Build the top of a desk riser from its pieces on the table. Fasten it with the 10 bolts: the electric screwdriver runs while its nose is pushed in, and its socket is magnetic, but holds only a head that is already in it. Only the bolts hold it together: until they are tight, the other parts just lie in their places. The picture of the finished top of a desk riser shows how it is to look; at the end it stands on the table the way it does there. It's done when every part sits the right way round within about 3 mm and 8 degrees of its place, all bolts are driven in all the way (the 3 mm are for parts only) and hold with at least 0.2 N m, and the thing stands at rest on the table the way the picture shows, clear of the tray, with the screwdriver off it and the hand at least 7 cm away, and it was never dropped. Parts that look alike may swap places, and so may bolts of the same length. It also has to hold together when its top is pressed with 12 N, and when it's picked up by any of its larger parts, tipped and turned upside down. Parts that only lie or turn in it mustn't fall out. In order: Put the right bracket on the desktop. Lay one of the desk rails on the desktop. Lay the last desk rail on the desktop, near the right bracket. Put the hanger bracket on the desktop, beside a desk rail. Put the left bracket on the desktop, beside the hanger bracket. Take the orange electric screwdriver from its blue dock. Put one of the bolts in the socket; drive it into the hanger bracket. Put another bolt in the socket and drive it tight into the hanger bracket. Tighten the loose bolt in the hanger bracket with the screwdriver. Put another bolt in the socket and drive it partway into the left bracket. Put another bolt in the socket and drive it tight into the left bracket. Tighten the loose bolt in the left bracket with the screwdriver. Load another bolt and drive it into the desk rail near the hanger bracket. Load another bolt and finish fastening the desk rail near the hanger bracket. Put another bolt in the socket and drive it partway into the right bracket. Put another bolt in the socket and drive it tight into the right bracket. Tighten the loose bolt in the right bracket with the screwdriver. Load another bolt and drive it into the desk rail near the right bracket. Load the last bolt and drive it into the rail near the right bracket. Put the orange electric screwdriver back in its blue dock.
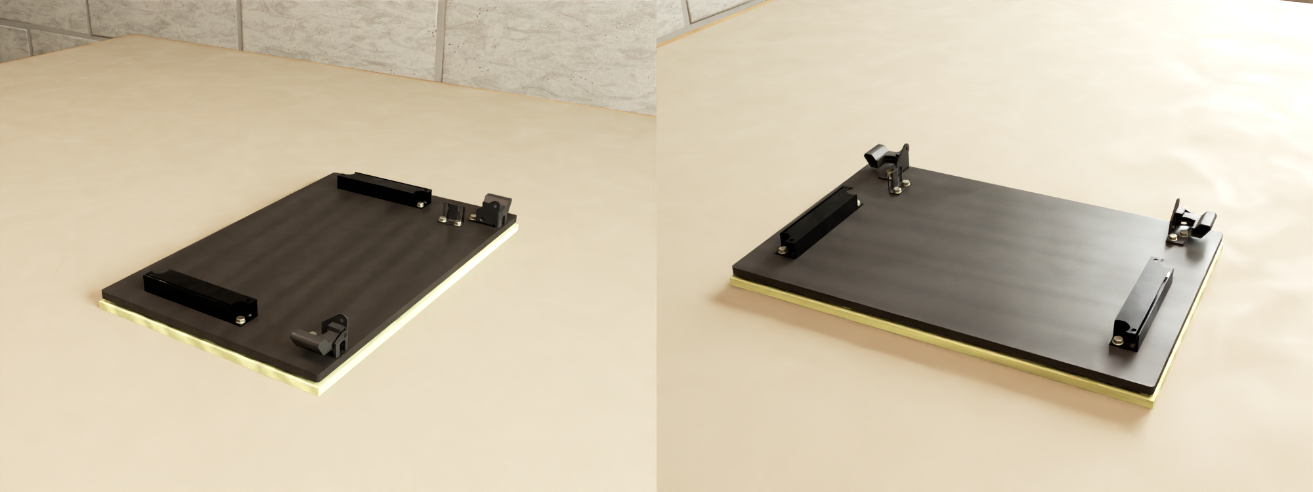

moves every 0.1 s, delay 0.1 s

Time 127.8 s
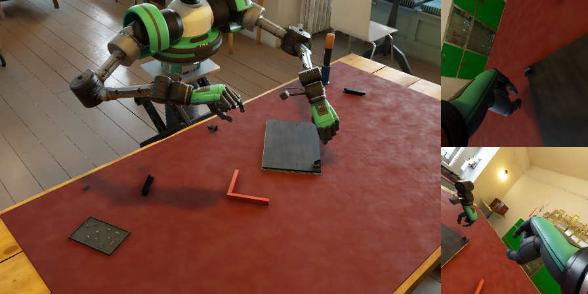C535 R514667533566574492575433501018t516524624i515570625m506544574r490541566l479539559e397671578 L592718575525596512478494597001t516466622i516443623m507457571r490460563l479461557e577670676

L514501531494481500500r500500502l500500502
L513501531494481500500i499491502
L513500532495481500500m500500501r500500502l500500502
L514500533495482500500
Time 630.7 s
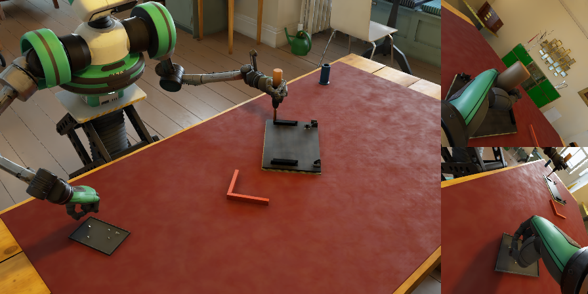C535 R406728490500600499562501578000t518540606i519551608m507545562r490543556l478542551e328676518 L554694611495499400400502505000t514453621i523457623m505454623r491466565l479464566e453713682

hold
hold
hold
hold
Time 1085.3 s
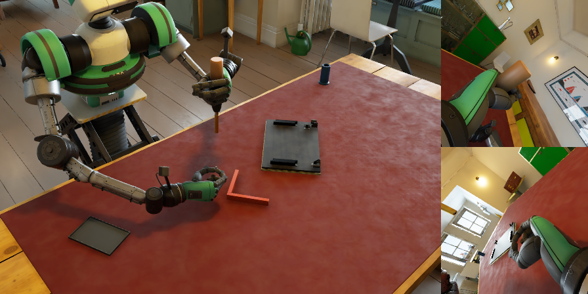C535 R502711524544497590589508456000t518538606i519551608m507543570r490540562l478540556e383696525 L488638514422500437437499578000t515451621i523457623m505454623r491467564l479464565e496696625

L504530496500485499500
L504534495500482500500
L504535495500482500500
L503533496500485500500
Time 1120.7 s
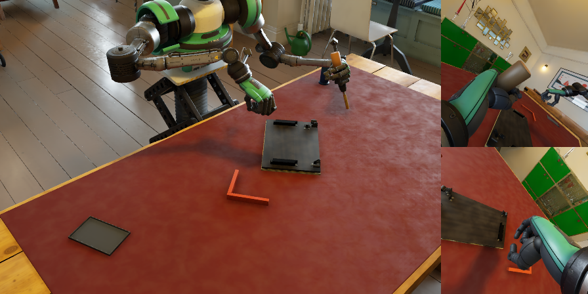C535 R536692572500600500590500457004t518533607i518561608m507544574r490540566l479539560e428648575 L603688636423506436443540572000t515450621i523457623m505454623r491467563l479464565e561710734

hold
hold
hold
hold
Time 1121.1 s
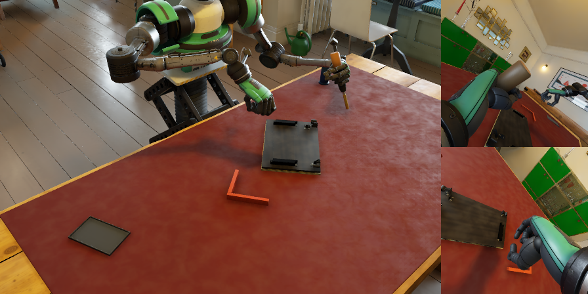C535 R536692572500600500590500457004t518533607i518561608m507544574r490540566l479539560e428648575 L603688636423506436443540572000t515450621i523457623m505454623r491467563l479464565e561710734

hold
hold
hold
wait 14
L500497505501499500500
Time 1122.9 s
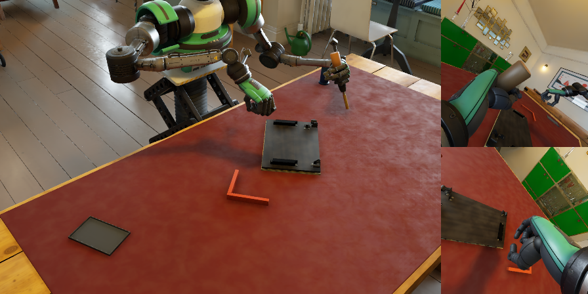C535 R535692571500600500590500457004t518533607i518561608m507544574r490540566l479539560e428648575 L602688636423506436443540572000t515450621i523457623m505454623r491467563l479464565e561710734

L502494512501497501500
L504489524502494503500
L505483535503492505500
L507480544504490506500
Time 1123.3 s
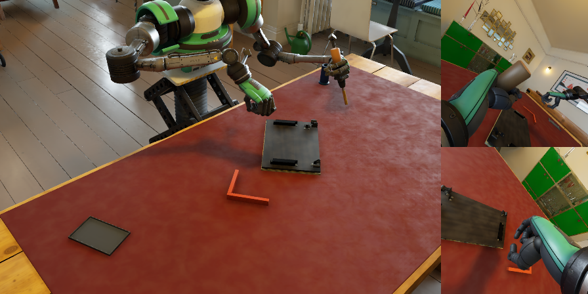C535 R535692571500600500590500457004t518533607i518561608m507544574r490540566l479539560e428648575 L604685643427505432438536569000t515450621i523457623m505454623r491467563l479464565e559710739

L508479548504488507500
L508480550503488508500
L508481550503488508500
L508483551504488508500
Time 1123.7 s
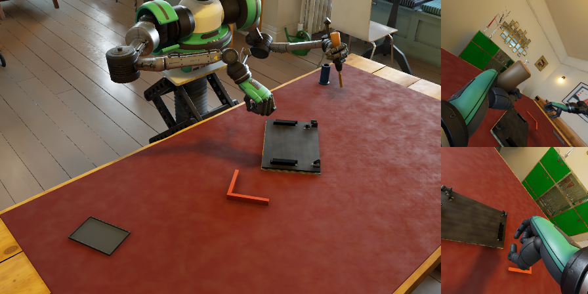C535 R535692571500600500590500457004t518533607i518561608m507544574r490540566l479539560e428648575 L608677662440501420423525558000t515450621i523457623m505454623r491467563l479464565e550708754

L508484552504488508500e474487530
L508486553504488508500
L508488553504488508500
L508490551504488508500
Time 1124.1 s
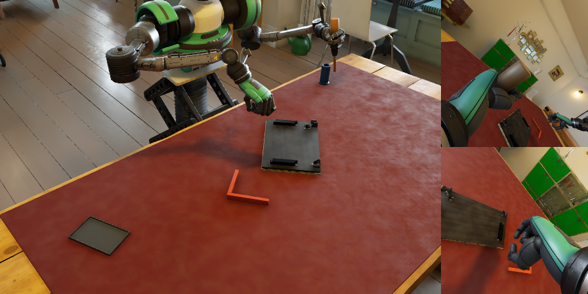C535 R535692571500600500590500457004t518533607i518561608m507544574r490540566l479539560e428648575 L612671684455500410411512544000t515450621i523457623m505454623r491467563l479464565e539703767

L508491548504488507500
L506496539503490506500
L505504528502493504500e486494507
L504512516501497502500
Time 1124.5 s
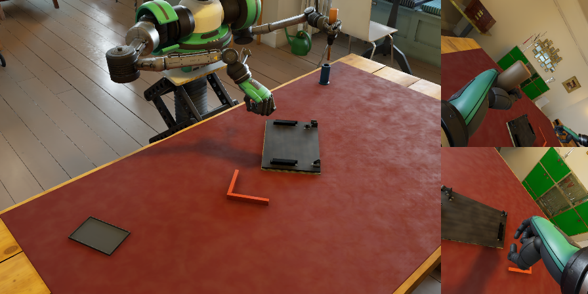C535 R535692571500600500590500457004t518533607i518561608m507544574r490540566l479539560e428648575 L615668701470500404405501530000t515450621i523457623m505454623r491467563l479464565e529699773

L502516507501499501500
L500513501
hold
L500501500
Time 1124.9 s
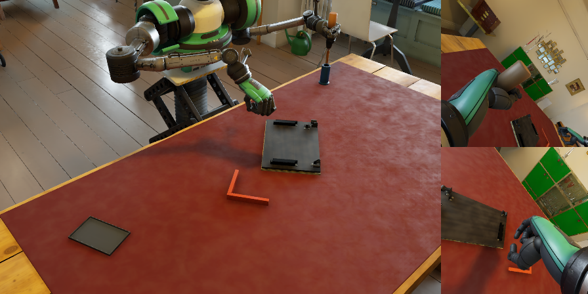C535 R535692571500600500590500457004t518533607i518561608m507544574r490540566l479539560e428648575 L616674704472500404404500528000t515450621i523457623m505454623r491467563l479464565e526699772

hold
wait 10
L499500500
L500506500
L500512500501500500500
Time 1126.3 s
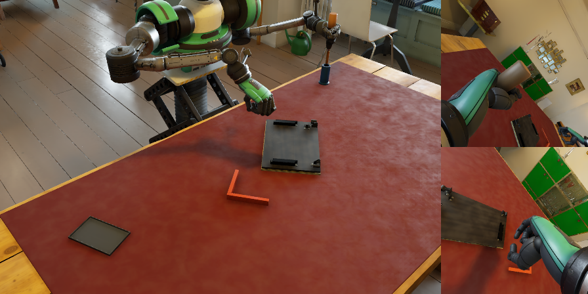C535 R535692571500600500590500457004t518533607i518561608m507544574r490540566l479539560e428648575 L616674704472500404404500528000t515450621i523457623m505454623r491467563l479464565e526699772

L500517500
L500519500
L500521500
L499522500
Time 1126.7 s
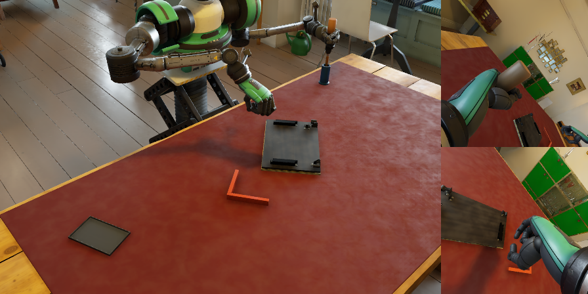C535 R535692571500600500590500457004t518533607i518561608m507544574r490540566l479539560e428648575 L616681704472500404404499528000t515450621i523457623m505454623r491467563l479464565e525701770

L499523500
L500521499e497503497
L500515500
L500509500
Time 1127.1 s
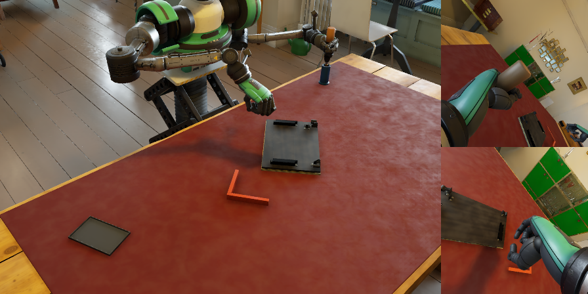C535 R535692571500600500590500457004t518533607i518561608m507544574r490540566l479539560e428648575 L616691704472500404404500528000t515450621i523457623m505454623r491467563l479464565e523704767

hold
hold
L499499500
hold
hold
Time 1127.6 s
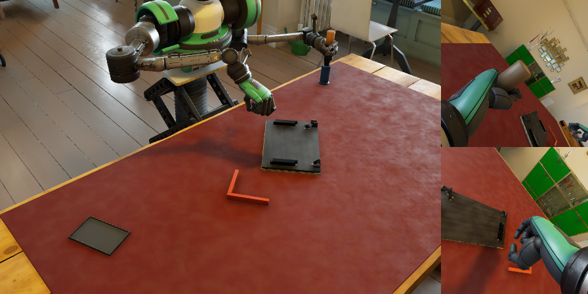C535 R535692571500600500590500457004t518533607i518561608m507544574r490540566l479539560e428648575 L616693704472500404404499528000t515450621i523457623m505454623r491467563l479464565e523704767

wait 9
L500500500
L500502501
L500503501
L499503500
hold
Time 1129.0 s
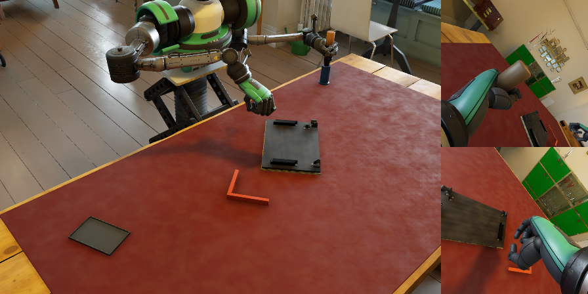C535 R535692571500600500590500457004t518533607i518561608m507544574r490540566l479539560e428648575 L616694704472500404404499528000t515450621i523457623m505454623r491467563l479464565e523704767

hold
L500499500
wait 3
L499500500
L499502500
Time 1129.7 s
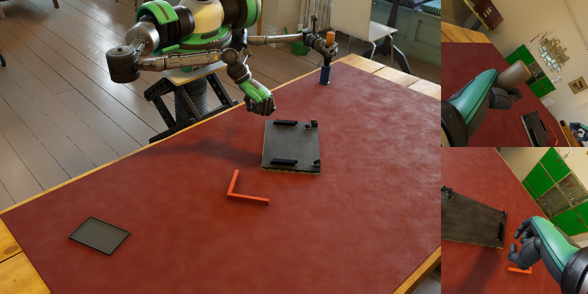C535 R535692571500600500590500457004t518533607i518561608m507544574r490540566l479539560e428648575 L616695704472500404404499528000t515450621i523457623m505454623r491467563l479464565e523704767

L500503500
L500503500
hold
hold
